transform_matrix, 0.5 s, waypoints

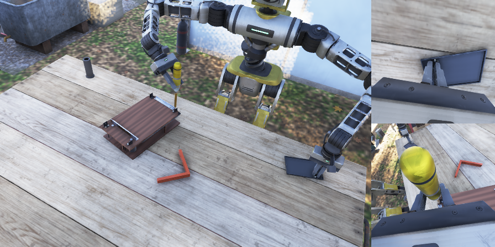R 420 -235 227, 21 74 -64, 96 -27 0, 33. L 415 420 16, 0 0 -100, -10 -100 0, 6. Base. Camera 1273 182 921, -66 -28 -70, -44 90 6
right matrix: 0.169 0.964 0.205 0.420 0.613 -0.266 0.745 -0.235 0.772 0.000 -0.635 0.227; gripper: 0.033
left matrix: 0.995 -0.100 0.004 0.415 -0.100 -0.995 0.004 0.420 0.004 -0.004 -1.000 0.016; gripper: 0.006
base: 0.000 0.000 0.000

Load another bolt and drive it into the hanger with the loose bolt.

right matrix: 0.168 0.964 0.206 0.420 0.611 -0.266 0.745 -0.235 0.773 0.001 -0.634 0.228; gripper: 0.024
left matrix: 0.995 -0.100 0.005 0.414 -0.100 -0.995 0.003 0.414 0.005 -0.004 -1.000 0.016
